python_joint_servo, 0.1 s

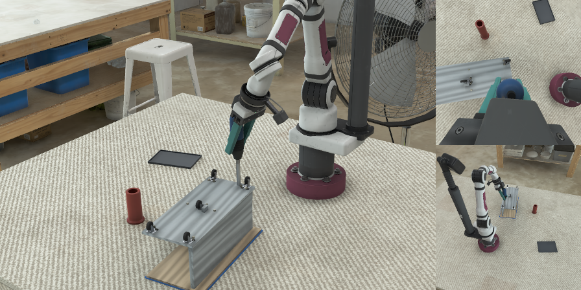R joints -9 11 111 -48 80 92, 323 -45 238, -5 -40 -91, -100 9 2, 33. Camera 1475 824 887, -71 -57 -41, -61 79 -3
arm.servo_j([-0.155, 0.185, 1.929, -0.830, 1.402, 1.607])
arm.gripper.move(0.033)

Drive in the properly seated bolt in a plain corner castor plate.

arm.servo_j([-0.173, 0.182, 1.940, -0.836, 1.395, 1.636])
arm.gripper.move(0.023)
